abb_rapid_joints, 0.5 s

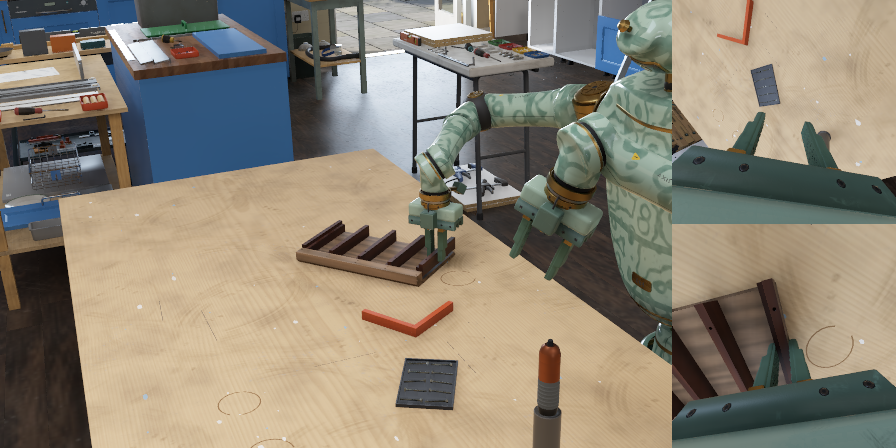R joints 84 67 -84 115 108 -99 40, 458 -322 792, 0 0 -100, -63 78 0, 15. L joints 105 54 -67 99 137 -113 -62, 555 245 1032, 19 -32 -93, -52 76 -37, 52. Torso joints 215. Base. Camera 1199 1295 1598, -28 -88 -38, -94 32 -6
T_ROB_R: MoveAbsJ [84.1,66.8,-83.8,115.1,108.3,-99.1,40.2], vmax, fine, tool0;
T_ROB_R: g_MoveTo 15.1;
T_ROB_L: MoveAbsJ [104.7,54.2,-66.5,98.5,136.7,-112.8,-62.2], vmax, fine, tool0;
T_ROB_L: g_MoveTo 51.6;
Set_torso [215.3];
Set_base [0.0,0.0,0.0];

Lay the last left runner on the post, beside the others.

T_ROB_R: MoveAbsJ [83.4,65.6,-83.9,114.0,107.3,-98.4,40.0], vmax, fine, tool0;
T_ROB_R: g_MoveTo 7.1;
Set_base [0.0,0.1,0.0];
